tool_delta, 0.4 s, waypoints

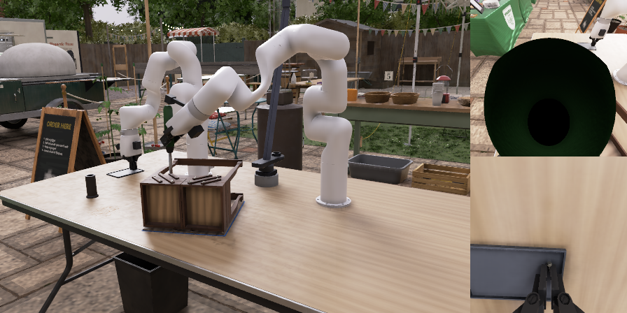R -507 515 2023, 2 100 -2, 62 0 79, 5. L -212 259 1357, -64 62 44, 57 0 82, 29. Camera 544, -1 23 97, 100 3 0

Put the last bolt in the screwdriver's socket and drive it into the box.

R503501502500500500495 L495501503500500500471
